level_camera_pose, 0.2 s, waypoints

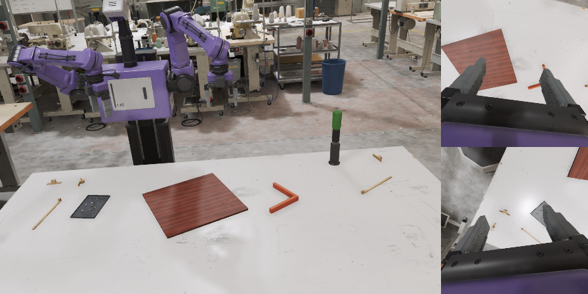R -519 497 1449, 0 100 0, 70 0 -71, 94. L -28 479 1392, 0 100 0, 100 0 2, 94. Base. Camera 1562, -3 43 90, 100 7 0
R370624612500600500570500429094 L493620598500600500600500502094 B500500500

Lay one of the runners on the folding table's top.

R366629608499600499552500414094
